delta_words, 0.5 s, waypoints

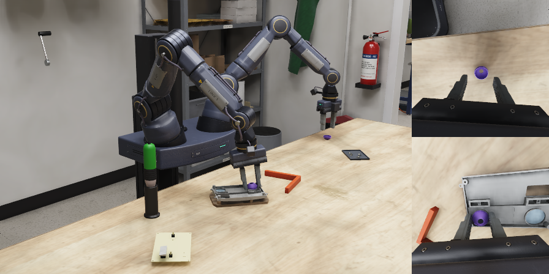R 147 607 1527, 15 99 2, -97 15 -17, 34. L 538 583 2149, -1 100 0, 82 1 58, 52. Base. Camera 644, 0 28 96, 100 0 0

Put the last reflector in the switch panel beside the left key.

R left 1 down 2 near 1 tipaway 0 open 15 L right 0 tipaway 0 B500500500
